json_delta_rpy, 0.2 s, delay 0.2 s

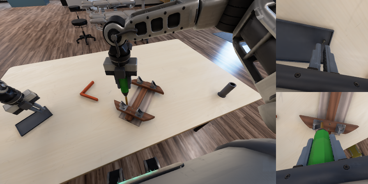R 415 -39 210, -1 1 -100, -29 -96 0, 33. L 525 434 30, 9 -11 -99, 62 -77 14, 7. Base. Head -15 50. Camera 115 -20 518, 62 -17 -77, -26 -97 0

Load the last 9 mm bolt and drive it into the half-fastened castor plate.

{"right": {"position": {"x": 0.2, "y": 0.0, "z": -2.7}, "grip": 0.21}, "left": {"position": {"x": 0.5, "y": -0.7, "z": -5.0}, "grip": 0.08}}
